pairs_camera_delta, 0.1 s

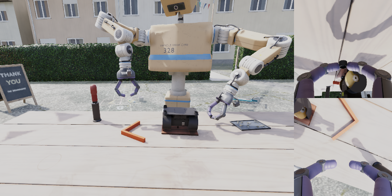R -100 -6 813, 6 99 15, -96 10 -27, 24, tips 0 -21 130, 0 20 131. L 320 99 780, -52 84 17, 14 28 -95, 14, tips 0 16 130, 0 -14 130. Base. Camera 366, -2 -96 -28

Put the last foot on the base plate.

R: position x=+0 y=+0 z=+0 rotation rx=+0.0 ry=+0.0 rz=-0.1 grip=+1 thumb thumb_x=+0 thumb_y=+1 thumb_z=+0 index index_x=+0 index_y=-1 index_z=+0 | L: position x=-26 y=-34 z=-16 rotation rx=+0.5 ry=+10.9 rz=+3.2 grip=-3 thumb thumb_x=+0 thumb_y=-1 thumb_z=-1 index index_x=+0 index_y=+2 index_z=+0 | base forward=+0 left=+0 turn_left=+0.0
